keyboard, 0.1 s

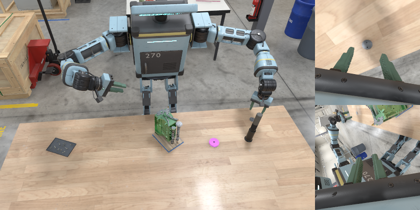R -182 792 881, 79 51 34, -52 85 -8, 24. L 616 1084 994, 0 100 0, -80 0 59, 60. Base. Camera 1191, 0 72 69, 100 0 0

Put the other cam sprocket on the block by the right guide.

L> f1 x6
